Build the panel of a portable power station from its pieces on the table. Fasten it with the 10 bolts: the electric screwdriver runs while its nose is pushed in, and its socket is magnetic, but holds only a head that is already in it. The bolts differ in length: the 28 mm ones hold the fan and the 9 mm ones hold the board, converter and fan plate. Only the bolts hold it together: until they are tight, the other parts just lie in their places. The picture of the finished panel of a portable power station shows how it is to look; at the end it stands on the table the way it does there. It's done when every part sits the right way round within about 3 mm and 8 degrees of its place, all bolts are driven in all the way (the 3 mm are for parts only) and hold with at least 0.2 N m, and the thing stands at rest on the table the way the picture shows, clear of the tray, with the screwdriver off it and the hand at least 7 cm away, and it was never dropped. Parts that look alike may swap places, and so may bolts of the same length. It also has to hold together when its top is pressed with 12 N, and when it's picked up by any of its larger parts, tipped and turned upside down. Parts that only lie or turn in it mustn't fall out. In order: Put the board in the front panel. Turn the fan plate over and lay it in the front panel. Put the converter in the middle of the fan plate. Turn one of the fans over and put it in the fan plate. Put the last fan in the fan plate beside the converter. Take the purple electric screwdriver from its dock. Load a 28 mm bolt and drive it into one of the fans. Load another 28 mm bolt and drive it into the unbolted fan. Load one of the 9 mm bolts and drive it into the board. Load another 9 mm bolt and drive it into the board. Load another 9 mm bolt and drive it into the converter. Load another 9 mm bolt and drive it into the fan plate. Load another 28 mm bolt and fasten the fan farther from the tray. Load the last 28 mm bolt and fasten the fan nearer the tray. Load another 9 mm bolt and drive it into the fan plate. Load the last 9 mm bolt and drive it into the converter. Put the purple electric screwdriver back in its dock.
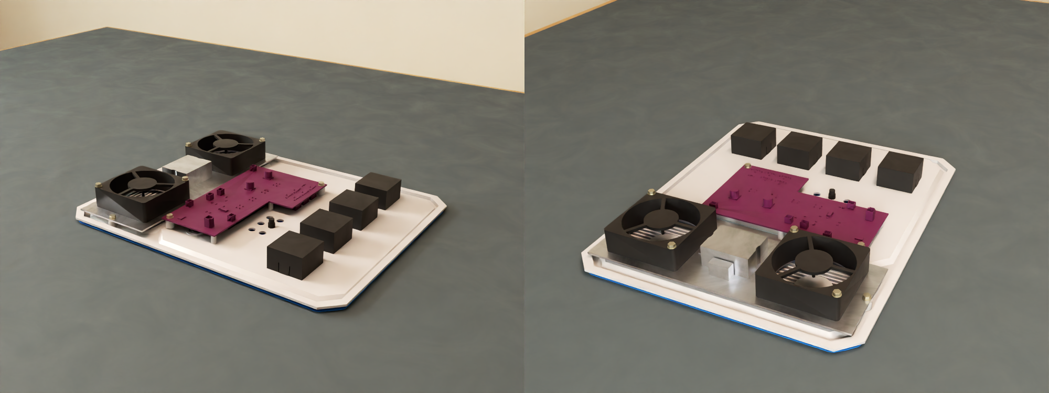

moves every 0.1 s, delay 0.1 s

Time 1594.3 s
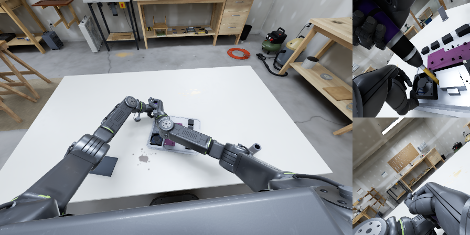C554 R468625360413511548548501587000t530555585i517533556m505530558r493525557l483524554e559615282 L474662364516598508412518456003t514472590i515449591m505464562r492467555l482467550e435602282 E494554

hold
hold
hold
hold
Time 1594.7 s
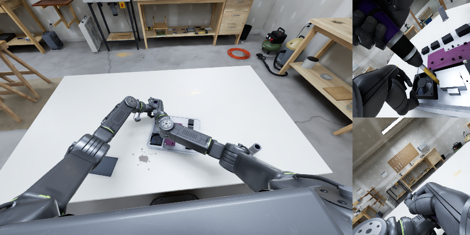C554 R468625360413511548548501587000t529555585i517533556m505530558r493525557l483524554e559615282 L474662364516598508412518456003t514472590i515449591m505464562r492467555l482467550e436602282 E494554

hold
hold
hold
hold
hold
hold
hold
hold
Rt499501500
hold
hold
hold
hold
hold
hold
Rt499502499
hold
hold
hold
hold
hold
hold
Rm499508487
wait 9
Rt499502498
hold
hold
hold
hold
hold
Rt499501500
Rr500510487
hold
hold
hold
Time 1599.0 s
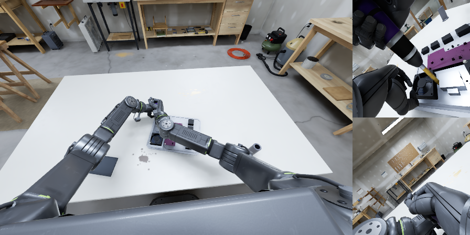C554 R468625360413511548548501587000t529555585i517533556m505530558r493525557l483524554e559615282 L474662364516598508412518456003t514472590i515449591m505464562r492467555l482467550e435602282 E494554

Rr499510487
hold
Rm500508486
hold
R500500499r498510487
R500501499
R500502499l500511484
R501503499
hold
R501502499t500501499l499511484
hold
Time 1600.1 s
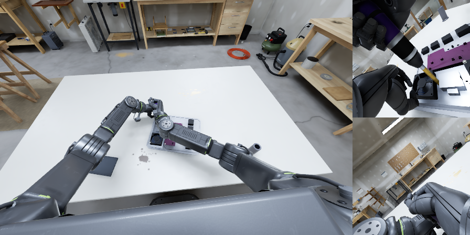C554 R468626360413512548548501588000t529555585i517533556m505530558r492525557l483524554e559615283 L474662364516598508412518456003t514472590i515449591m505464562r492467555l482467550e435602282 E494554

R501502499
hold
hold
R501502499
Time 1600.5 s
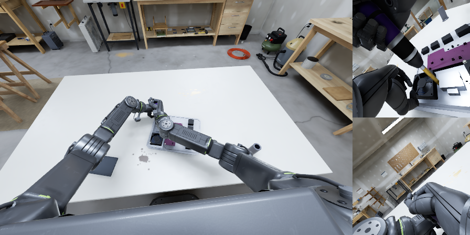C554 R468626360413512548548501588000t530555585i517533556m505530558r492525557l483524554e559615283 L474662364516598508412518456003t514472590i515449591m505464562r492467555l482467550e436602282 E494554

Rl499511485
hold
R501502498t499501500
Rl498510484
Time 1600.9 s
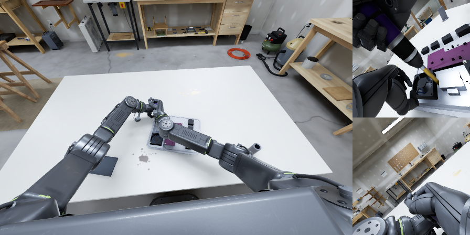C554 R468626360413512548548501587000t530555585i517533556m505530558r492525557l483524555e558615283 L474662364516598508412518456003t514472590i515449591m505464562r492467555l482467550e436602282 E494554

R501502499r499510487
hold
R501502499
R501502499
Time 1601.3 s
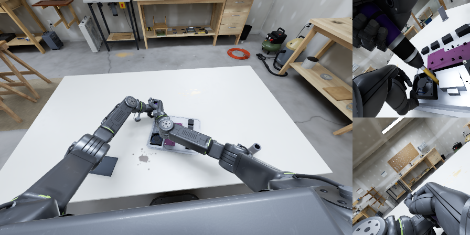C554 R468626360413512548548501588000t529555586i517533556m505530558r493525557l483524555e558615282 L474662364516598508412518456003t514472590i515449591m505464562r492467555l482467550e436602282 E494554

hold
Ri499506493
R501502499t499501499m499508487
hold
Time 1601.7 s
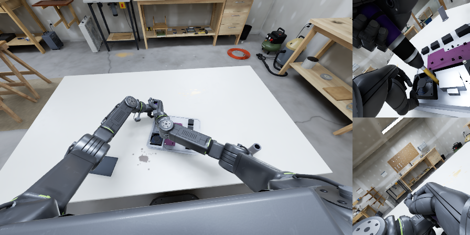C554 R468626360413512548548501587000t529555586i517533556m505530558r493525557l483524555e558616282 L474662364516598508412518456003t514472590i515449591m505464562r492467555l482467550e436602282 E494554

hold
R502503499
Rl499511484
R502502499
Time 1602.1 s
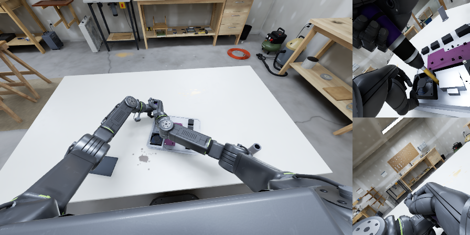C554 R468626360413512548548501587000t529555585i517533556m504530558r493525557l483524555e558616282 L474662364516598508412518456003t514472590i515449591m505464562r492467555l482467550e436602282 E494554

hold
R501502499
hold
hold
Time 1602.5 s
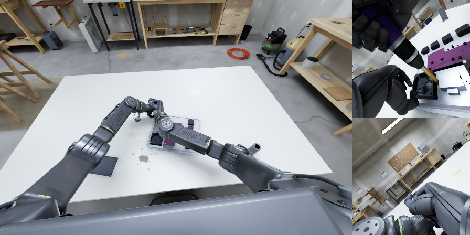C554 R468626360413512548548501587000t529555585i517533556m504530558r493525557l483524555e558616282 L474662364516598508412518456003t514472590i515449591m505464562r492467555l482467550e436602282 E494554

hold
hold
R501503499
hold
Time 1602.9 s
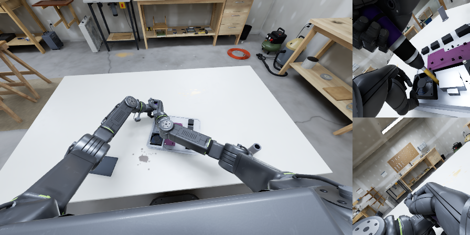C554 R468627360413512548548501587000t529555585i517533556m504530558r493525557l483524555e558616282 L474662364516598508412518456003t514472590i515449591m505464562r492467555l482467550e436602282 E494554

Rl498510484
Rt499502499
hold
hold
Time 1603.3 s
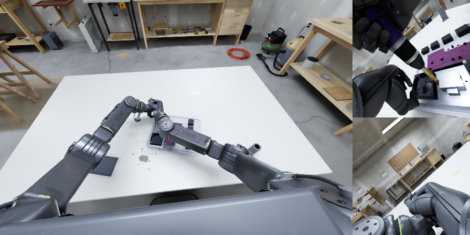C554 R468627360413512548548501587000t529555585i517533556m504530558r493525557l482524555e558616282 L474662364516598508412518456003t514472590i515449591m505464562r492467555l482467550e436602283 E494554

hold
hold
R502502499i500506493m500508487
Rl499511484
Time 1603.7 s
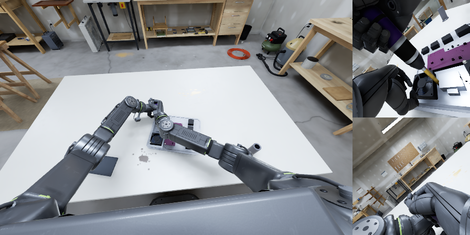C554 R468627360413512548548501588000t529555585i517533556m504530558r493525557l482524554e558616282 L474662364516598508412518456003t514472590i515449591m505464562r492467555l482467550e436602283 E494554

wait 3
R501503498
Rt499501500
R501502499
R501502499
hold
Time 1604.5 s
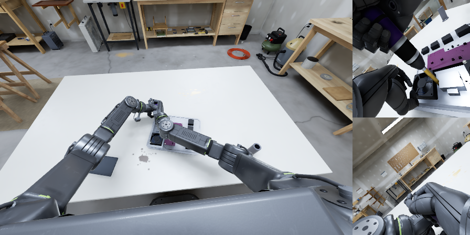C554 R468627360413512548548501587000t529555586i517533556m505530558r493525557l483524555e558616282 L474662364516598508412518456003t514472590i515449591m505464562r492467555l482467550e436602283 E494554

hold
hold
Rm500508486
hold
hold
R501503499t500501499
Ri500505492
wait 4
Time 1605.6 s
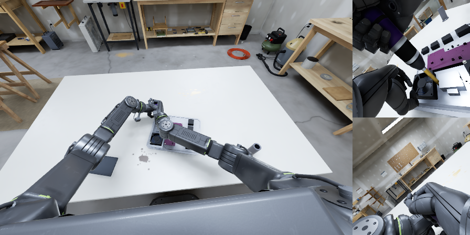C554 R468627360413512548548501587000t530555586i517533556m505530558r493525557l483524555e558616282 L474662364516598508412518456003t514472590i515449591m505464562r492467555l482467550e436602283 E494554

hold
hold
Rt499502499e467527449
hold
hold
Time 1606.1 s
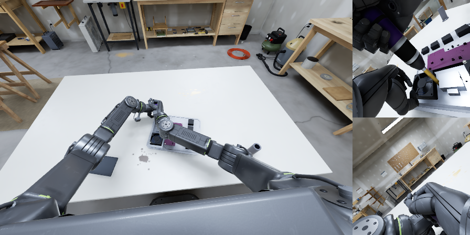C554 R467627360413512548548501588000t530555586i517533556m505530558r493525557l483524555e557617281 L474662364516598508412518456003t514472590i515449591m505464562r492467555l482467550e436602283 E494554

hold
Ri499506492
Rm499508486
hold
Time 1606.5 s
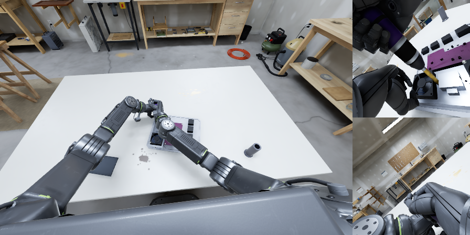C554 R468627360413512548548500588000t530555585i517533556m505530558r493525557l483524555e551622271 L474662364516598508412518456003t514472590i515449591m505464562r492467555l482467550e436602283 E494554

hold
hold
R502502499
hold
hold
Rt499501499
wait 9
Rr498510487
Ri500506493m500508486
hold
hold
hold
hold
Rt499501500
hold
Rr499510487
hold
hold
hold
hold
Rt499502499
hold
hold
Rl498510484
hold
hold
hold
hold
hold
hold
hold
Rm499508486
hold
Ri499506493
Rl499511484
hold
hold
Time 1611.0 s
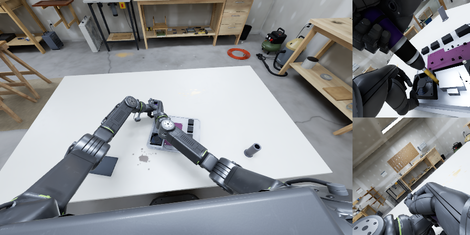C554 R468627360413512548548501588000t529555586i517533556m505530558r493525557l482524554e550622270 L474662364516598508412518456003t514472590i515449591m505464562r492467555l482467550e436602283 E494554

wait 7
Rm500508486
hold
hold
Rl498510484
hold
hold
hold
Ri500506492
hold
Rt499501498
Rr499511487
Rl499511484
R502498499 L497496497t500496500i500505500
R502491498t500501500 L491489493500499501500
R501479497 L480487484499497501500
R501467494 L467490475499495502500t500497500i500505500
